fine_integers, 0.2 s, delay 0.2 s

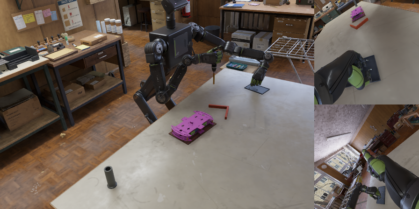R 403 14 1117, 26 97 4, 96 -26 7, 0, tips 67 95 80, 21 43 75, 5 41 74, -11 39 73, -28 41 73. L 517 300 773, -21 -1 -98, -3 100 0, 5, tips 18 -33 106, 18 -61 108, 6 -43 74, -10 -40 66, -21 -39 60. Base. Camera 1198 -1470 1759, -59 62 -52, 76 64 -9
40340,1414,111727,-13365,-11070,-14743,0,6656,9461,7975,2150,4293,7468,516,4112,7398,-1115,3884,7276,-2817,4126,7309,51707,30044,77259,462,-29306,114,455,1766,-3273,10641,1789,-6134,10794,636,-4321,7417,-996,-4009,6576,-2135,-3915,5959,0,0,0

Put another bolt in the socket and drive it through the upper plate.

40309,1434,111765,-13400,-11102,-14721,0,6492,9551,7926,2164,4314,6994,558,4239,6981,-1121,3955,6916,-2824,4134,7129,51159,30009,76202,2818,-29197,299,474,1713,-3282,10560,1757,-6130,10792,631,-4332,7481,-1003,-4058,6497,-2106,-3920,5971,3,3,1
